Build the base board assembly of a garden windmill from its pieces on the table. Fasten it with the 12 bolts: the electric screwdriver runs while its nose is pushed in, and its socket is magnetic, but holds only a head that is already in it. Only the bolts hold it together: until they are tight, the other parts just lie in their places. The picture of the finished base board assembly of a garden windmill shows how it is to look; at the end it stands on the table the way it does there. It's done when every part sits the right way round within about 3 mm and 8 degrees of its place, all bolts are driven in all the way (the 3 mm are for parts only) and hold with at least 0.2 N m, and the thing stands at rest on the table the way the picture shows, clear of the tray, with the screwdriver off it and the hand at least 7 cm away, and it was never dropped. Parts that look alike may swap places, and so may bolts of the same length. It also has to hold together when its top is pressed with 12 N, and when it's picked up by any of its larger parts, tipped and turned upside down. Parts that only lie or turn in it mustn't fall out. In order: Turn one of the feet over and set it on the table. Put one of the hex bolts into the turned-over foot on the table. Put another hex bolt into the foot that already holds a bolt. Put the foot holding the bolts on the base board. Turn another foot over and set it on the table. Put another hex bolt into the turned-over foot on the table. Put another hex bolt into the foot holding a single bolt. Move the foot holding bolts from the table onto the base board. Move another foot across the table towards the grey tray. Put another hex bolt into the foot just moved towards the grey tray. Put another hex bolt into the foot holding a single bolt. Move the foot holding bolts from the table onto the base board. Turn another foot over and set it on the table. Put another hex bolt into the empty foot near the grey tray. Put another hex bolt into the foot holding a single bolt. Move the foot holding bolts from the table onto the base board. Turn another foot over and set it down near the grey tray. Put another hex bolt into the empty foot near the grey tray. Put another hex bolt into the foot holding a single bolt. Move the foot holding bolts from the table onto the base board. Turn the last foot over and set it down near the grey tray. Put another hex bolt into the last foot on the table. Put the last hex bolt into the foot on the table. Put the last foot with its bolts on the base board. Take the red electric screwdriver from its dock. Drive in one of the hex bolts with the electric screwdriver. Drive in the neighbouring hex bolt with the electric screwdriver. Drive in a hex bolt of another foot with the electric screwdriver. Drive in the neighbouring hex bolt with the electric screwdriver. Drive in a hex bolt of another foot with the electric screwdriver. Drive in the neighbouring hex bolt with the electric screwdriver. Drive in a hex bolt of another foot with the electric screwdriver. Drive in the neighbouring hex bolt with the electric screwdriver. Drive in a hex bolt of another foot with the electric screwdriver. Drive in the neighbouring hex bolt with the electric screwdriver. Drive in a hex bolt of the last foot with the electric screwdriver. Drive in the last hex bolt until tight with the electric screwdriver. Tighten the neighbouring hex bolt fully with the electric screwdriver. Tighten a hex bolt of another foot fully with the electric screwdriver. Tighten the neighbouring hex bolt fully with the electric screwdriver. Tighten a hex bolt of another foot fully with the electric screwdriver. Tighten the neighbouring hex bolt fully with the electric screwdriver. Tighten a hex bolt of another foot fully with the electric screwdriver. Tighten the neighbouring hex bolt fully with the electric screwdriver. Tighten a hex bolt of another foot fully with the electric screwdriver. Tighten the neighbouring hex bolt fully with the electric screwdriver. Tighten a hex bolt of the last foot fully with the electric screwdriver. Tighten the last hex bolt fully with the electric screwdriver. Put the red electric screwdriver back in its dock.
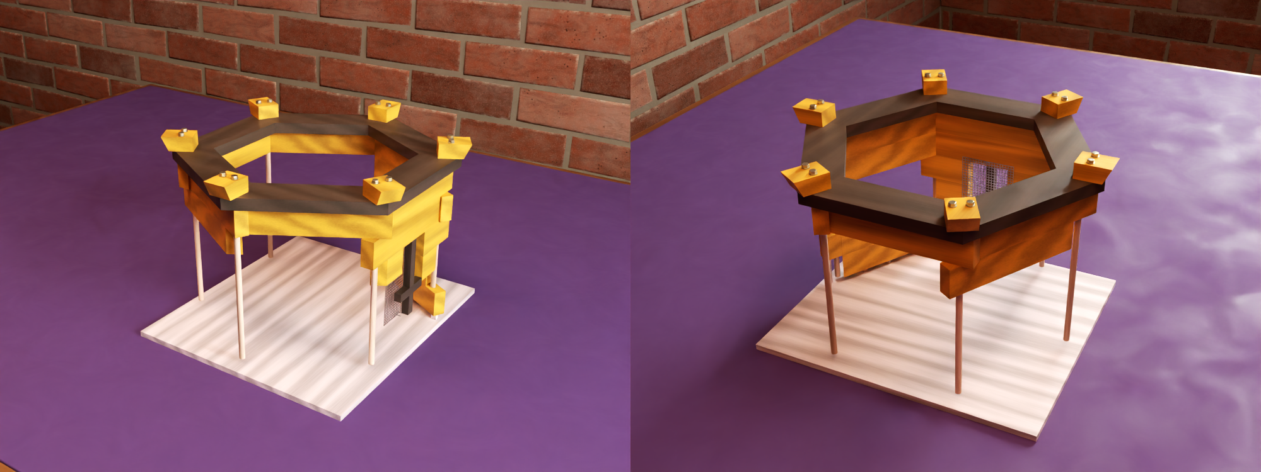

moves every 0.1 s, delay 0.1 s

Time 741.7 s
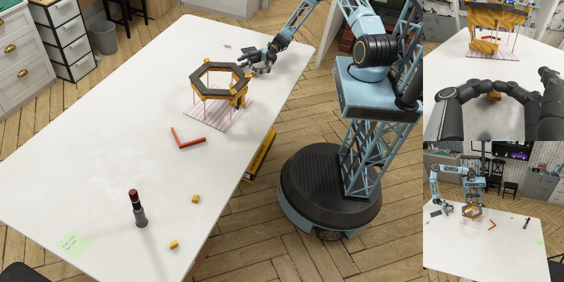C547 R563774644437523426423492564000t500487658i530600674m500509660r470600674e657656674

R497500505
R498501504
R499502503
hold
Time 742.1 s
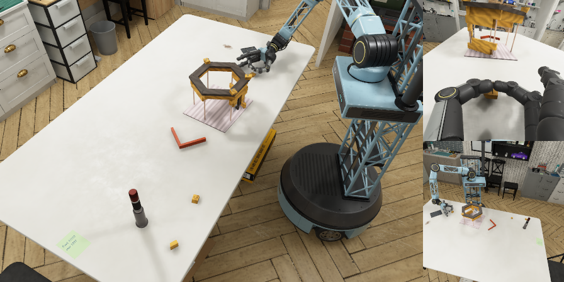C547 R562774646437523426423492563000t500487658i530600674m500509660r470600674e657657674

R500502500
hold
hold
hold
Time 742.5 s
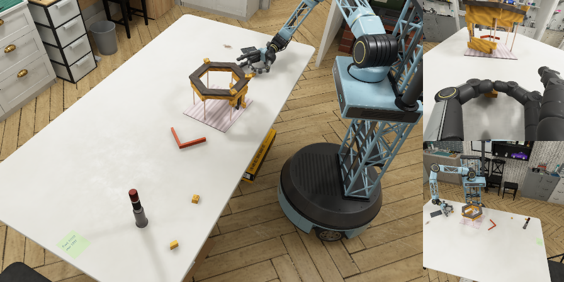C547 R562775646437523426423493564000t500487658i530600674m500509660r470600674e656658675

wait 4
R499500499
hold
hold
hold
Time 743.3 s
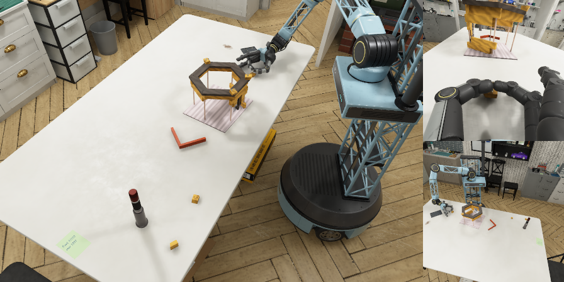C547 R562775646437523426423492564000t500487658i530600674m500509660r470600674e656658675

R500500499
hold
R499501500
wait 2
R500500499
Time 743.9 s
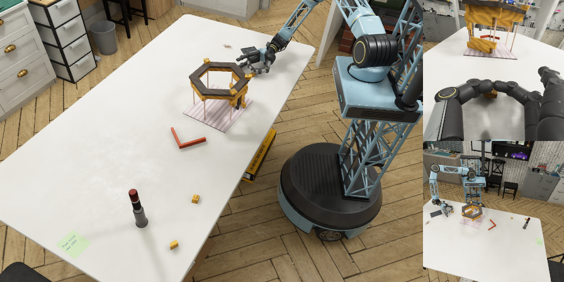C547 R562776646437523426423492564000t500487658i530600674m500509660r470600674e656658675

hold
hold
R500501500
hold
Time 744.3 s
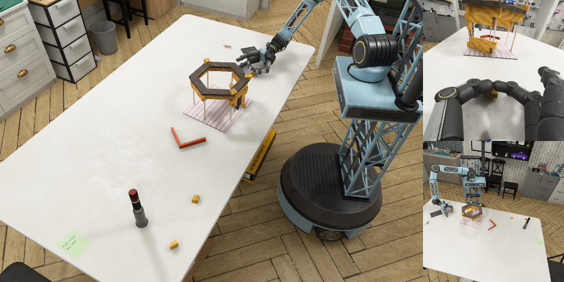C547 R562776646437523426423492564000t500487658i530600674m500509660r470600674e656658675

hold
hold
hold
R500500499
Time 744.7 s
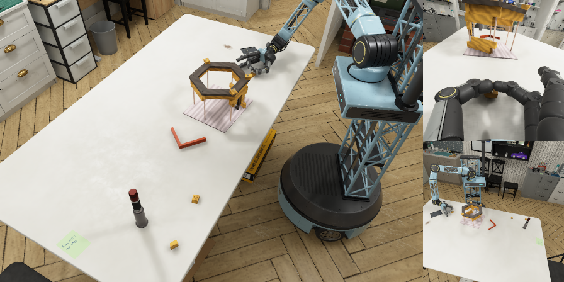C547 R562776646437523426423492564000t500487658i530600674m500509660r470600674e656659675

R501499499
hold
R500500501
hold
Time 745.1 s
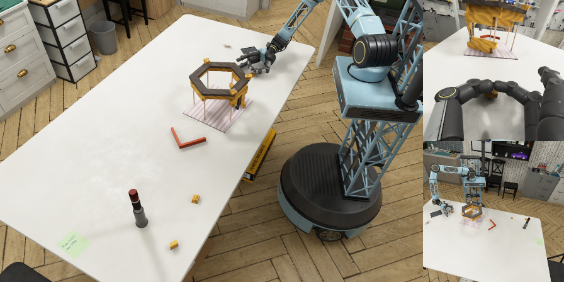C547 R562776646437523426423492564000t500487658i530600674m500509660r470600674e656658675

R498500500
hold
R500500499
hold
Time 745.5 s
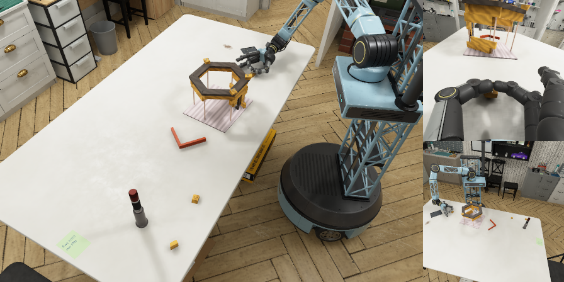C547 R561776646437523426423492564000t500487658i530600674m500509660r470600674e656659675

R501501500
hold
hold
hold
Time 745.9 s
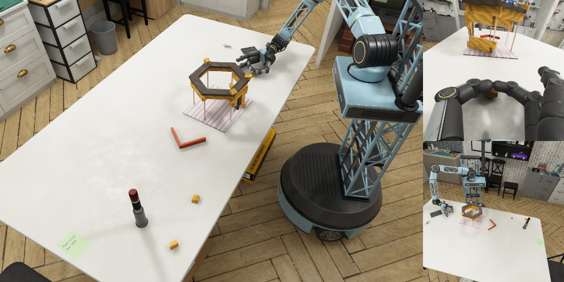C547 R562776646437523426423492564000t500487658i530600674m500509660r470600674e656659675

R500500500
hold
hold
hold
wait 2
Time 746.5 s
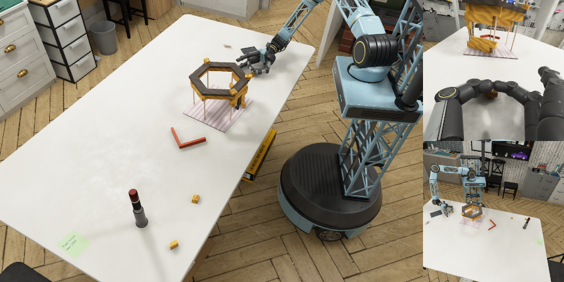C547 R562776646437523426423492564000t500487658i530600674m500509660r470600674e656659675

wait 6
Rt500502499m500497499
Rt500501500m500499500
Rt500499500m500501500
hold
Rt500498500m500502500
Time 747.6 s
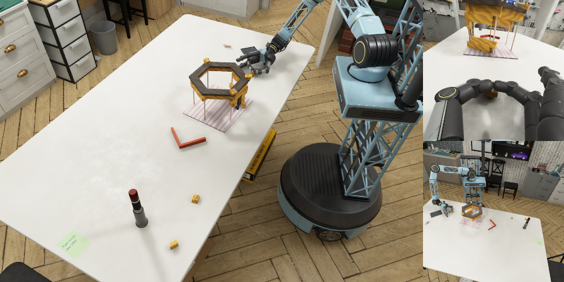C547 R562776646437523426423492564000t500487658i530600674m500510660r470600674e656659675

Rt500498500m500502500
Rt500496500m500504500
Rt500497500
Rt500498500
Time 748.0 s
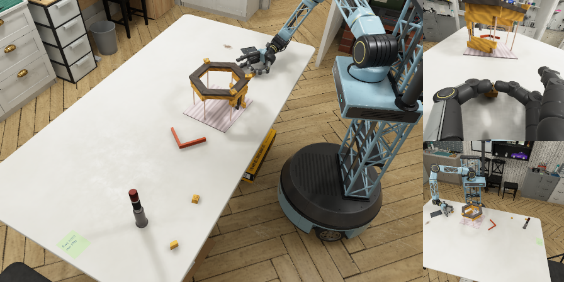C547 R562776646437523426423492564005t500484658i530600674m500512660r470600674e656659675

hold
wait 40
R500496500t500497500i500508496m500504500r500508495
R500490499t500493500i500515491m500508500r500516490
R500490499503496498500t500490501i500516490m500510500r500518488
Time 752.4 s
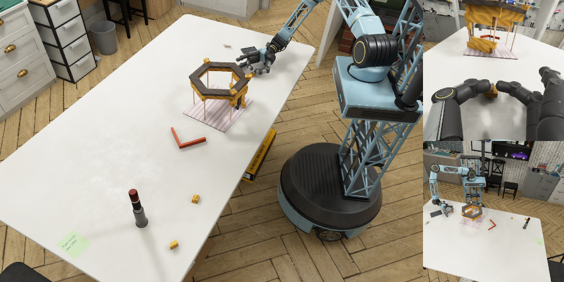C547 R561775646437523426423492564011t500482658i530604672m500516660r470604672e656658675

R499496499507491495500t500488501i500515489m500511500r500515489
R497501499511485493500i500511491r500510492
R497502500515480491500i500508494
R497501500519477491500t500498500r500504497
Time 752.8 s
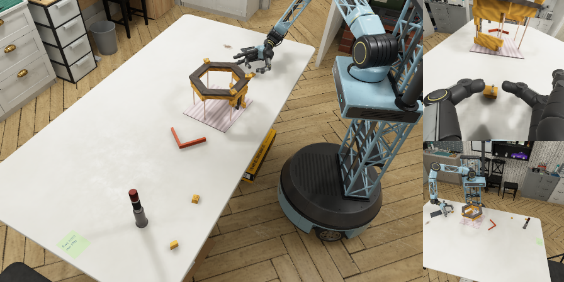C547 R561774646450535421414492550033t500471659i530621660m500527660r470622659e649651671

R496500499521476492500t500499499
R496499499521476493500
R497499499521476495500
R498499498522476497500
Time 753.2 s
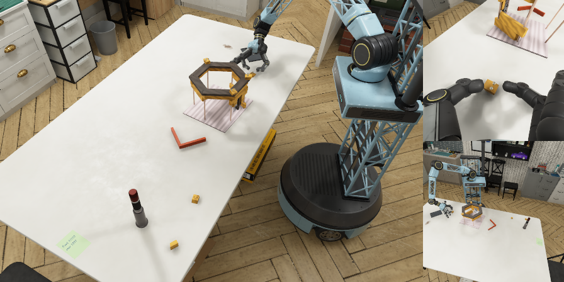C547 R561775646482562423402492517035t500469658i530624657m500528660r470625657e629639661

R498500498522476499500i500500499
R498499497522476501500
R499500497522476503500i500501499
R499500497522476505500
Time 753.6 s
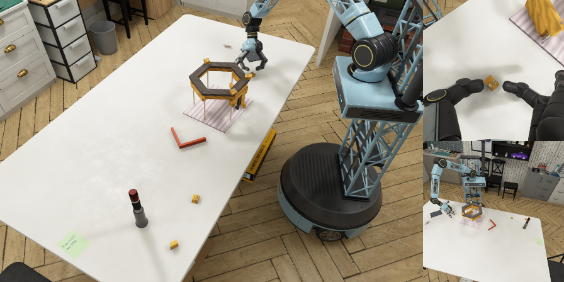C547 R561775646504582443402492481036t500469658i530624657m500528660r470625657e616627648

R499501497521476506500
R499501497520477508500
R500501496519478510500
R501501497517479511500
